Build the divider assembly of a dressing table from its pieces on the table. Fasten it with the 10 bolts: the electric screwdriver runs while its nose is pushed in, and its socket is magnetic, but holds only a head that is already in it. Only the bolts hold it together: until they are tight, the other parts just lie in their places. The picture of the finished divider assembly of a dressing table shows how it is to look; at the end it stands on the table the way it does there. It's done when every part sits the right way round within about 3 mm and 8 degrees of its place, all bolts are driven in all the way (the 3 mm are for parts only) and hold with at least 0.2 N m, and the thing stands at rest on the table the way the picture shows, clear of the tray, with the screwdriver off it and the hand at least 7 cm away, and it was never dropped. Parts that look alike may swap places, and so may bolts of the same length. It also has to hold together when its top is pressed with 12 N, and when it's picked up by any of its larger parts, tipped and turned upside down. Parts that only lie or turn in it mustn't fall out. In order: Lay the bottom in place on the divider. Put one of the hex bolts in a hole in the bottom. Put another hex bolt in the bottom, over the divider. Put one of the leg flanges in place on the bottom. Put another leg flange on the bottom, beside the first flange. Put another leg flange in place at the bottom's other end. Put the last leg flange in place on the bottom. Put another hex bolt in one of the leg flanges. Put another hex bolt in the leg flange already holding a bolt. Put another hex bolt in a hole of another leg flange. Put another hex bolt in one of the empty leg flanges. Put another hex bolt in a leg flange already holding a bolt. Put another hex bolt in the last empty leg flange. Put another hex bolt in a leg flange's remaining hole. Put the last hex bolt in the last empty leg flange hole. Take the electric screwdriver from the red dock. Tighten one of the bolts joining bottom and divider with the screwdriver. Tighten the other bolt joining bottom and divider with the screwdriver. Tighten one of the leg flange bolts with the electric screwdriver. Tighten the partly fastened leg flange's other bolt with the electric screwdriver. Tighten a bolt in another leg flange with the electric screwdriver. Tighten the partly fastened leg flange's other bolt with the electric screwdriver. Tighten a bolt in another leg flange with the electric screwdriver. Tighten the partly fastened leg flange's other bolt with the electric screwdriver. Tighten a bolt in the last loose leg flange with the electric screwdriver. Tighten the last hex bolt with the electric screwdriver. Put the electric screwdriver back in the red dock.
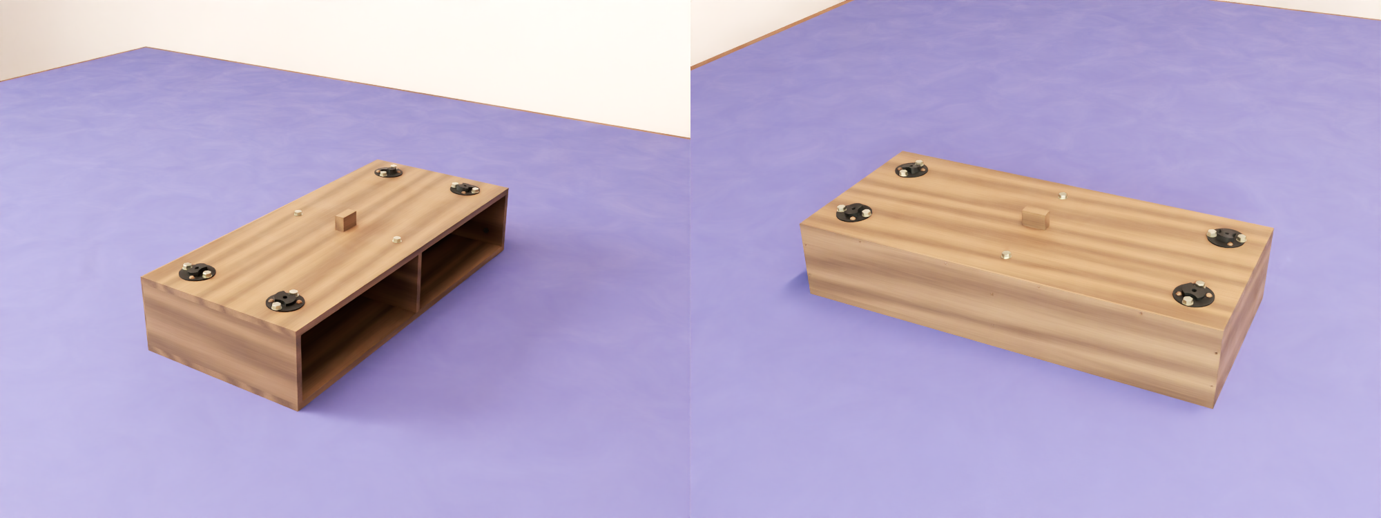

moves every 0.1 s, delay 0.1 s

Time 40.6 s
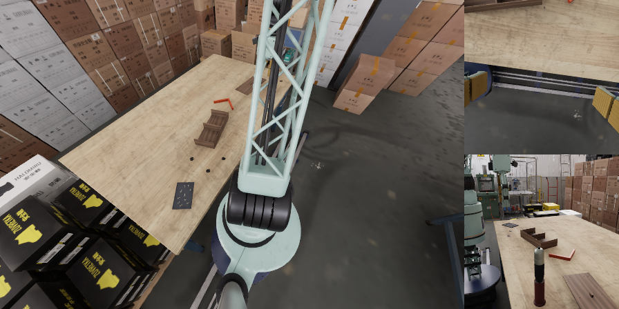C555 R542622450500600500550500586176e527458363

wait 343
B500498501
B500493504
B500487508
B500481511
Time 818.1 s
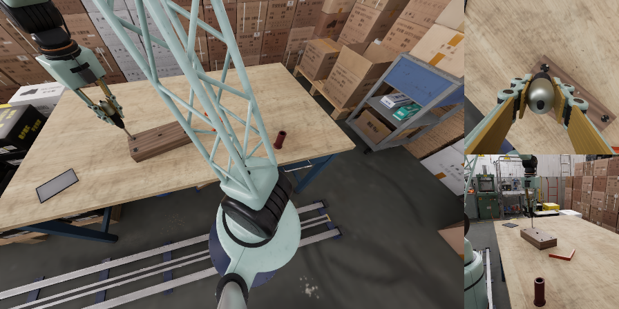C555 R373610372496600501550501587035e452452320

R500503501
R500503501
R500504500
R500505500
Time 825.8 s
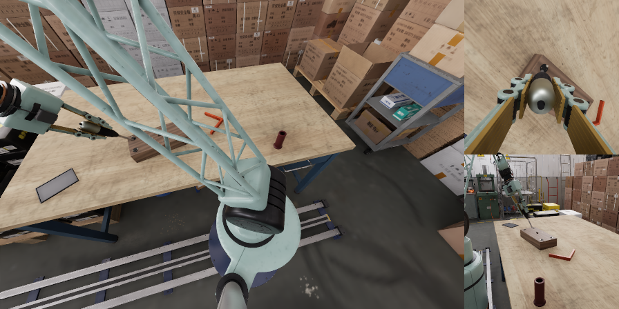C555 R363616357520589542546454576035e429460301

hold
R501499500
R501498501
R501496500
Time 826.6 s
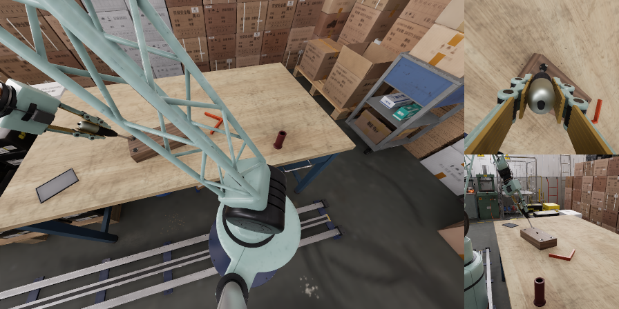C555 R363614356520588542546453576035e429460300

hold
hold
hold
hold
hold
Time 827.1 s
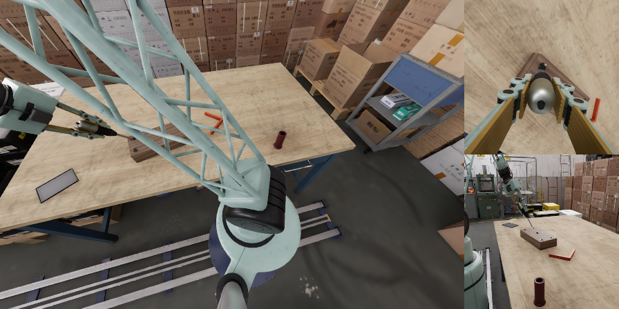C555 R363614356521588543545452575035e429460300

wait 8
R501498502499500501500
R501495505497500502500
R503491510493500504500
R504488516490500506500
R506487522487500508500
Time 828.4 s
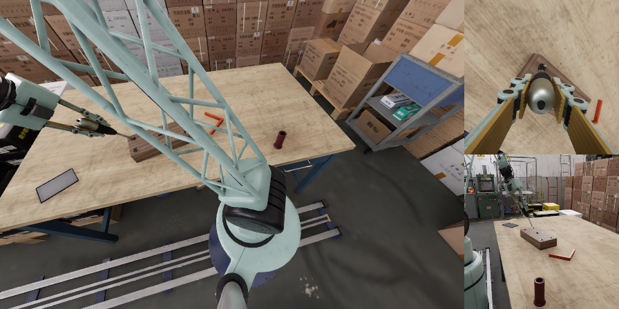C555 R364612358519590539547457577035e433458302

R506487526485499509500
R505490528485499509500
R504492528486500509500
R504495526488500508500
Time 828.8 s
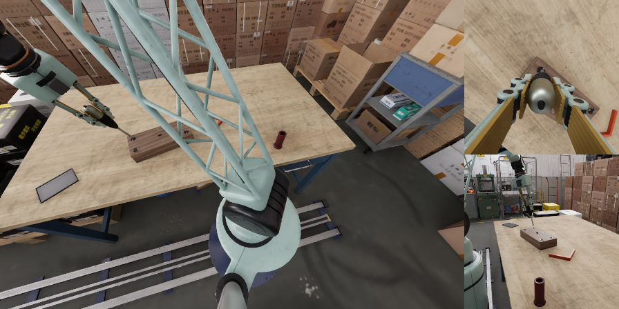C555 R366608368508598519549479584035e444454312

R504497522491500507500
R503499517494500505500
R503500511496500503500
R502500506
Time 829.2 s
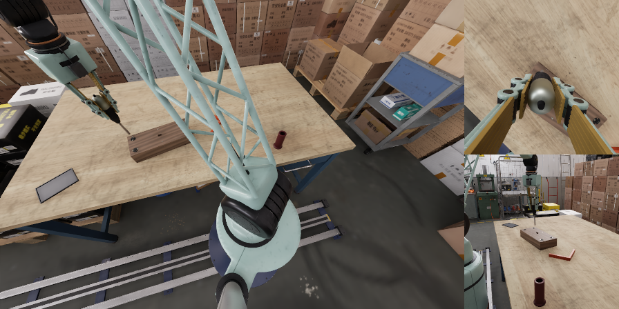C555 R368607377498600505551497586035e449454322

hold
hold
hold
hold
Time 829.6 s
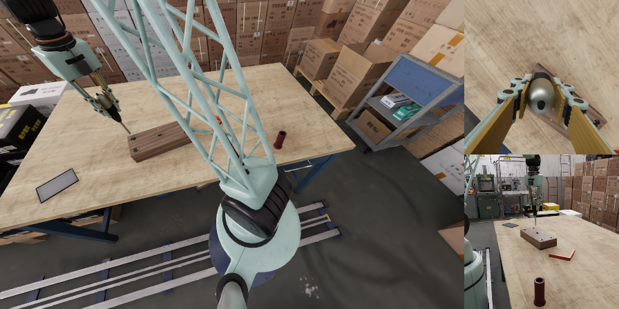C555 R369607379496600502551500586035e450454323

R500499500
R500499500499500500500
hold
hold
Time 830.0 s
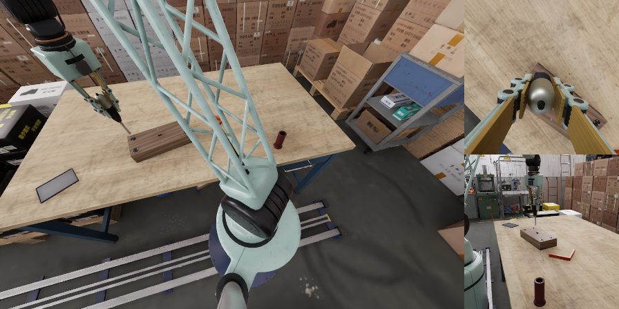C555 R368607379497600502551500586035e450454323

hold
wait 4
R502500499
R505503496
R506505494
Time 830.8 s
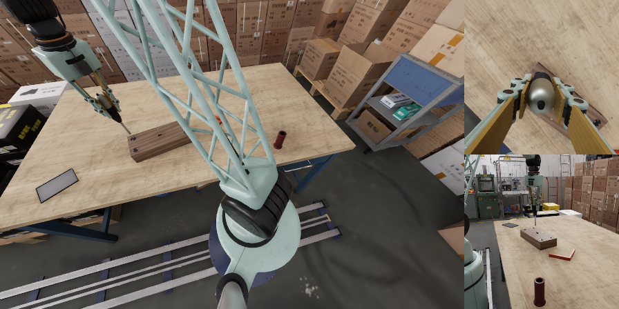C555 R369607379497600502551500586035e450454323

R504505496
R502504499
R501502500
hold
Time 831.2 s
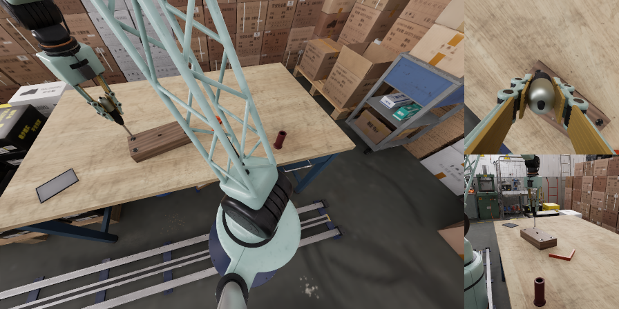C555 R371610378497600502551500586035e450454323

hold
hold
hold
hold
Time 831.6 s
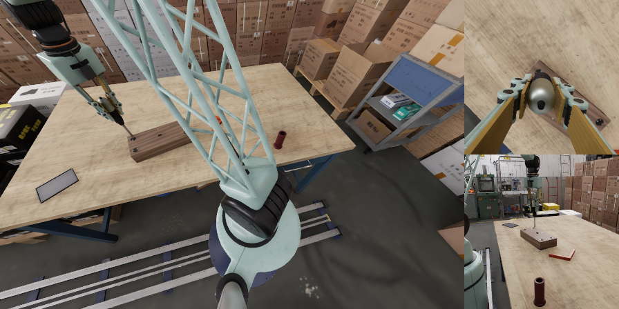C555 R371610378497600502551500586035e450454323

hold
hold
hold
hold
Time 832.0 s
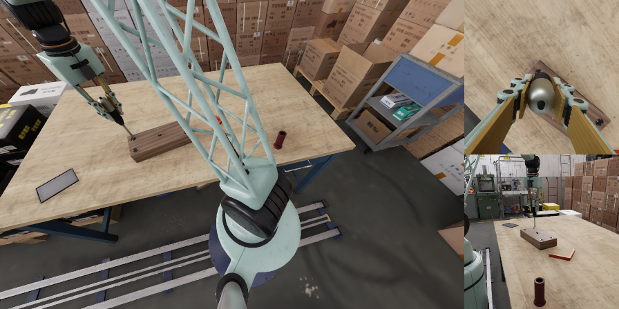C555 R371610378497600502551500586035e450454323

hold
R500499499
hold
R501500499
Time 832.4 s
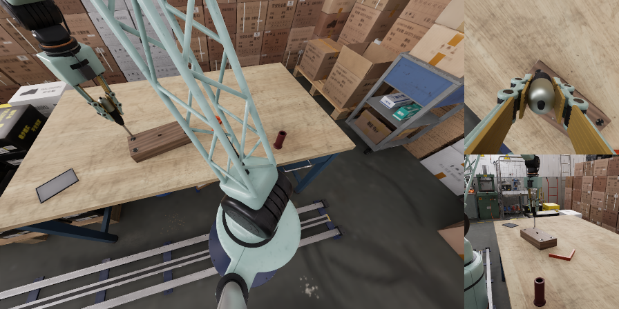C555 R371610377497600502551500586035e450454323

R501501500
R500502500
R500503500
R500502501
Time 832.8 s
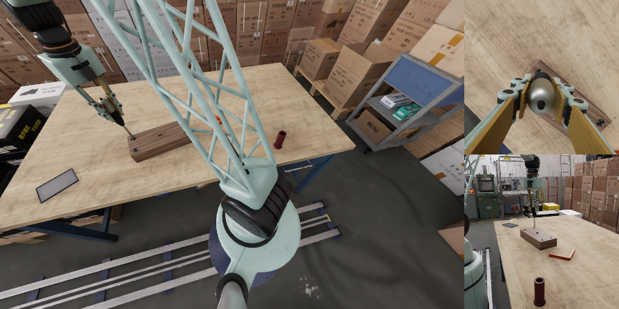C555 R371611377497600501551500586035e450454323

R500503500
R500504500
hold
hold
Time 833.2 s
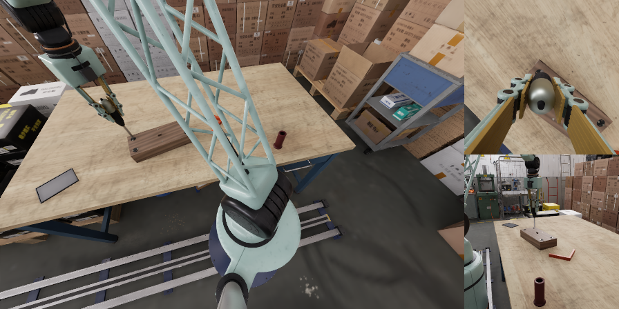C555 R371611377497600501551500586035e449454324

hold
hold
hold
hold
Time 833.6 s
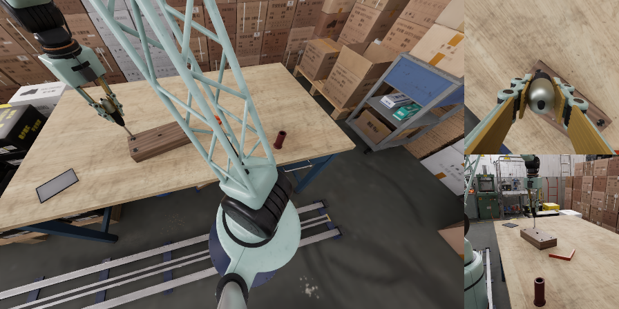C555 R371611377497600502551500586035e449454324

hold
R500503500
hold
hold
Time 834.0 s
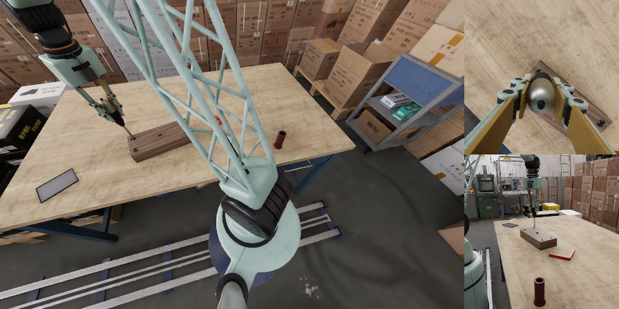C555 R370611377497600501551500586035e449454324

hold
R500503500
hold
hold
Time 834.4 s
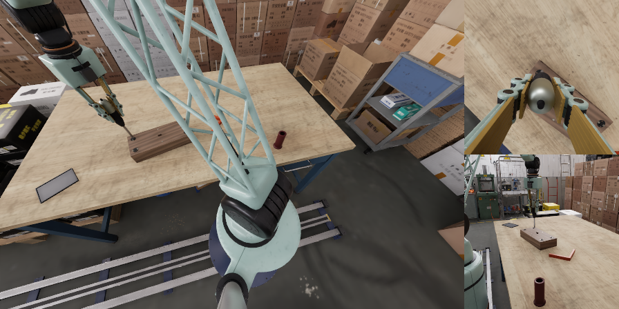C555 R370612377496600501551501586035e449455324

R501503500
hold
hold
hold
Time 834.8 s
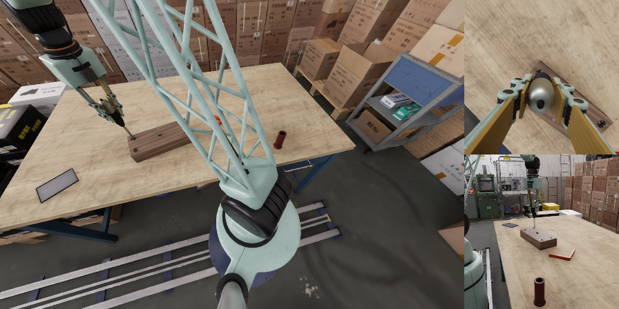C555 R370612377496600501551501586035e449455324

R500503500
hold
hold
R501503500
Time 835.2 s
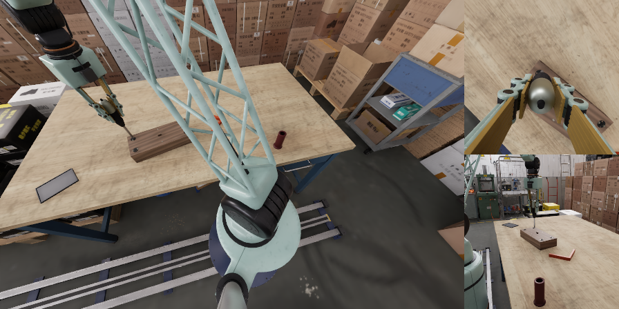C555 R370612377496600501551501586035e449455324

hold
hold
R500503500
hold
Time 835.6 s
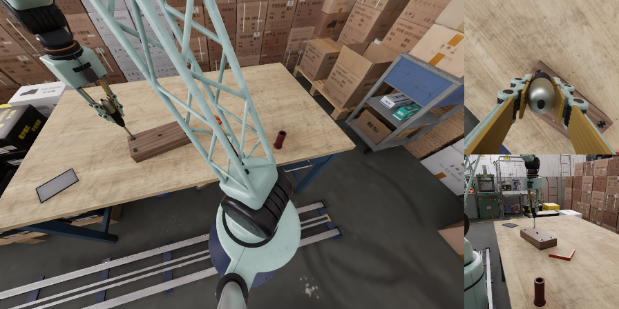C555 R370612377496600502551501586035e449454324

hold
hold
hold
R500503501
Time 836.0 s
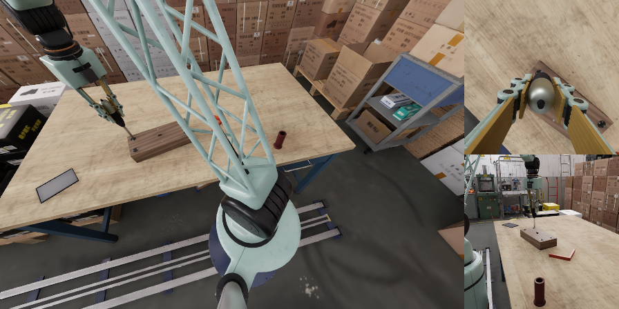C555 R370612377496600502551501586035e449455324

hold
hold
R501503500
hold
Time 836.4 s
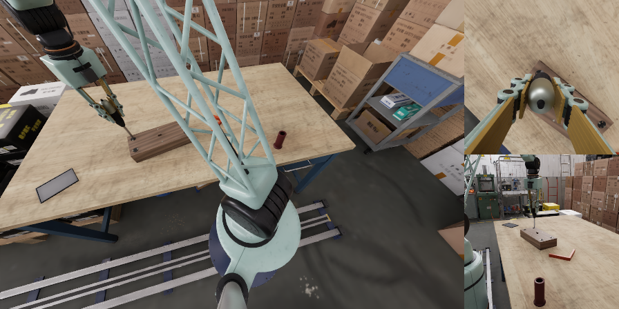C555 R370612377496600501551501586035e449455324

R500503500
hold
hold
R501503500
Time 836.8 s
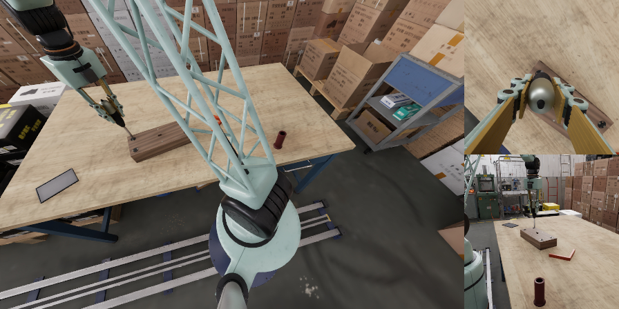C555 R370613377497600501551501586035e449455324

hold
hold
R500503500
hold
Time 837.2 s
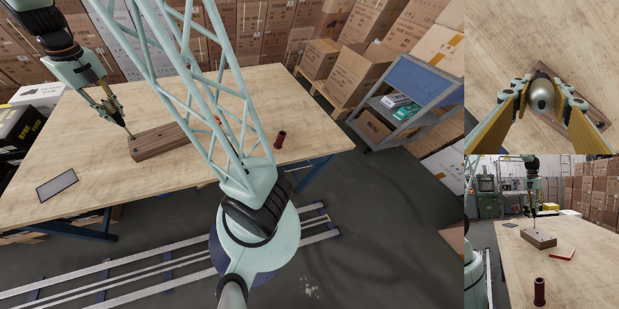C555 R370613377496600502550500587035e449455324

hold
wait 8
R500502500
R501500502499500500500
R502499504498500501500
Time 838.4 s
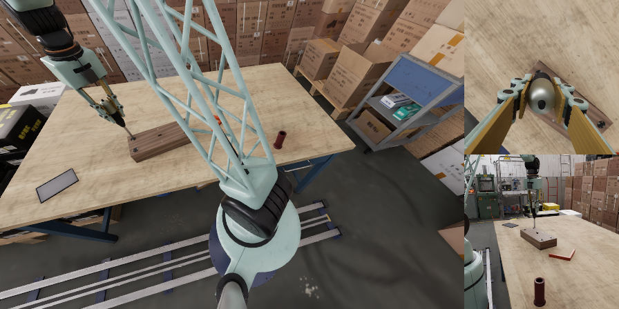C555 R371613378496600502551500586035e449455324

R503499505497500502500
R504500506497500502500
R505501508497500502500
R506501509496500502500
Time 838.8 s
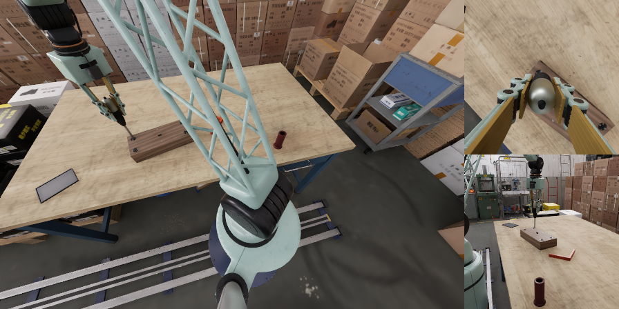C555 R372612380493600496550507586035e451455327

R507502510495500502500
R507502511495500502500
R507503511495500502500
R507503511496500502500
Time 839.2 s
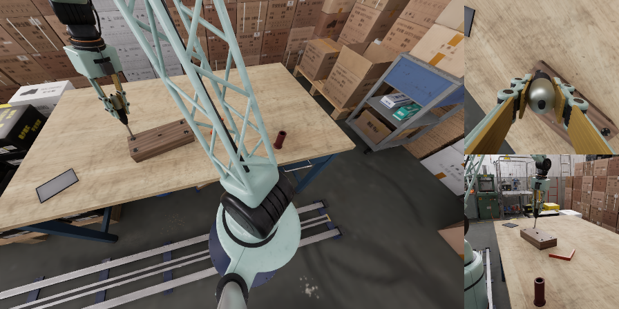C555 R375612384486598485549520585035e453456333

R507503510496500502500
R507504510496500501500
R506504510496499501500
R506504509496499501500
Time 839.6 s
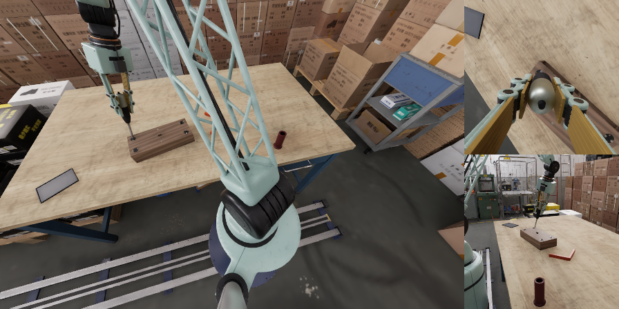C555 R377614388480595475547532582035e455459342

R506505509496500501500
R506505509496500501500
R505505508496499501500
R504504507497499501500
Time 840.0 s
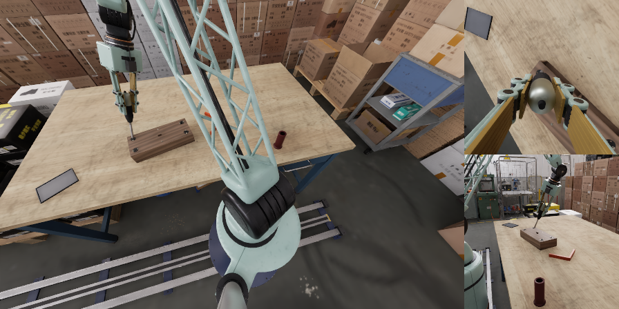C555 R379615392474590465544543579035e456462350

R503504504498500500500
R501503502499500500500
R501502501499500500500
hold
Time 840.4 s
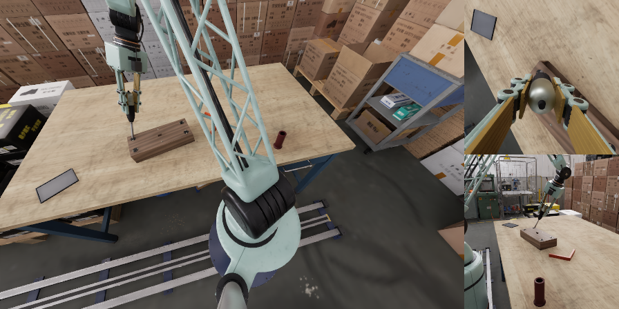C555 R380616394472587460543548576035e456465356

R500500500
R500498500500499499500
R500496500
R500494500
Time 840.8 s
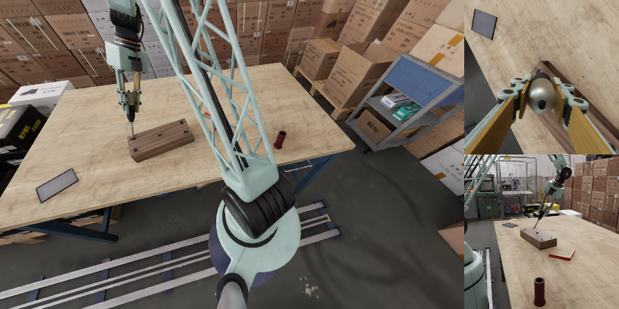C555 R380616394473587460542549576035e456466356

R500492500
R500493501
hold
hold
